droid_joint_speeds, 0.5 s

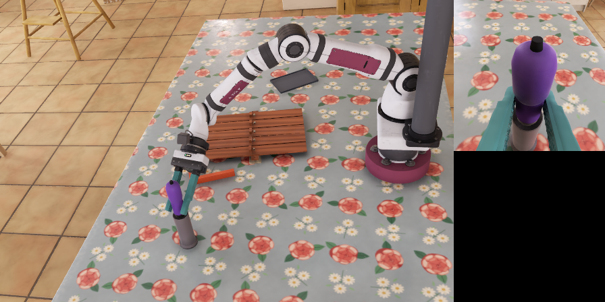R joints -16 58 72 63 59 45, 520 344 135, 15 84 -53, 98 -18 0, 30. Camera 111 1071 959, 26 -73 -64, -97 -22 -14

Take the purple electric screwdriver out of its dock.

[0.00, -0.26, -0.01, -0.23, 0.08, 0.30, 0.75]
